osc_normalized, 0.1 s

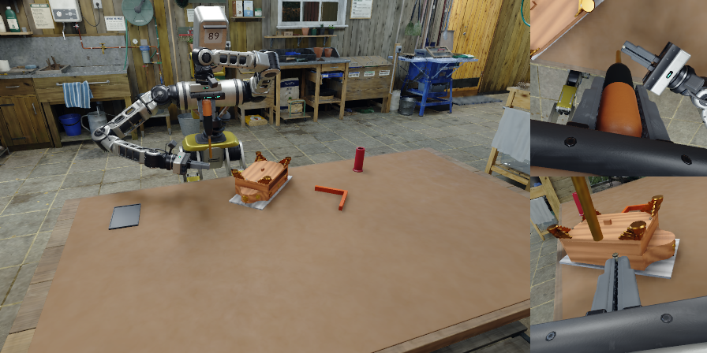R 409 -80 879, 26 95 -16, 96 -26 1, 2. L 403 -60 1078, 0 0 -100, 0 -100 0, 33. Base. Camera 1610 -195 1407, -86 25 -44, 29 96 0

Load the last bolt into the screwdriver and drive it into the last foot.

[0.002, 0.018, 0.011, 0.000, 0.000, 0.000, 1.00, 0.000, 0.000, 0.000, 0.000, 0.000, 0.000, 0.99, 0.000, 0.000, 0.000]
